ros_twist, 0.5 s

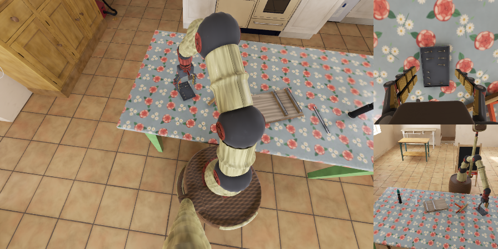R 651 -24 818, 1 0 -100, 9 -100 0, 107. Base. Camera 35 173 1622, 38 -13 -91, -31 -95 0

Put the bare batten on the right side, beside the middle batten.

twist: {linear: {x: -0.001, y: -0.001, z: 0.007}, angular: {x: 0.00, y: 0.00, z: 0.00}}
gripper: {position: 0.107}
cmd_vel: {linear: {x: 0.000, y: 0.000}, angular: {z: 0.000}}
